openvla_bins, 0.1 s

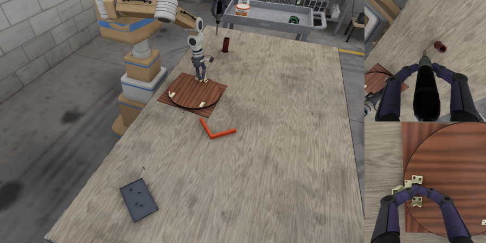R 111 -245 1337, 18 74 64, -45 64 -62, 0, tips 0 -20 143, 0 -9 138. L 224 -658 1438, 4 72 69, 88 -35 31, 23, tips 0 20 146, 0 -20 146. Base. Camera 824, 1 -70 -71

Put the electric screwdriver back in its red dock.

127 128 127 128 128 128 28 128 128 128 128 128 128 128 128 128 128 128 128 17 128 128 128 128 128 128 128 128 128
